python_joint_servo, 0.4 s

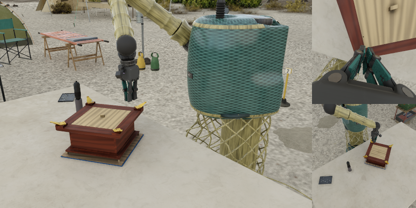R joints 129 11 61 115 -57 -61 56, 542 125 212, -4 -3 -100, 46 -89 0, 6. Torso joints 573. Base. Camera 788 1322 661, -27 -89 -37, -96 30 -1
arm.servo_j([2.245, 0.188, 1.063, 2.000, -0.987, -1.068, 0.985])
arm.gripper.move(0.006)
torso.move(0.573)
base.move(0.000, 0.000, 0.000)

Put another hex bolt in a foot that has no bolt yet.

arm.servo_j([2.215, 0.152, 1.049, 1.992, -1.003, -1.037, 1.016])
arm.gripper.move(0.000)
